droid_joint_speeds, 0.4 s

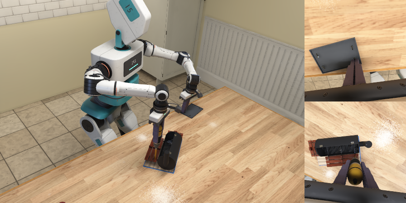R joints 124 51 -122 85 -69 87 28, 503 -346 187, 0 -1 -100, 0 -100 1, 36. L joints 74 35 -80 93 -97 98 41, 442 171 17, -16 4 -99, -30 -96 1, 2. Torso joints 278. Base. Camera 935 -1310 1094, -37 75 -55, 88 48 6

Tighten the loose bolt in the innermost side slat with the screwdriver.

[0.15, 0.02, 0.03, 0.10, 0.06, 0.14, 0.08, 0.80, -0.01, 0.00, 0.00, 0.00, -0.01, -0.01, 0.00, 1.00, 0.006, 0.000, 0.000, 0.000]
